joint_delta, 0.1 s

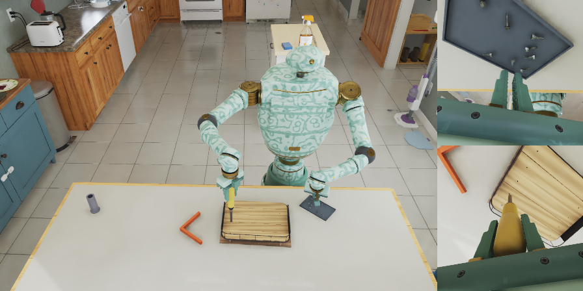R joints 91 42 -78 72 123 -117 24, 582 -316 233, 0 0 -100, -71 70 0, 34. L joints 56 17 -70 85 121 -141 -82, 382 95 39, -39 14 -91, -34 -94 0, 9. Torso joints 321. Base. Camera 1642 -248 1305, -79 -8 -60, -7 100 -4

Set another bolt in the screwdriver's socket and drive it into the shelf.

R493499502498492508494466 L500500500501500500500501 B500500500
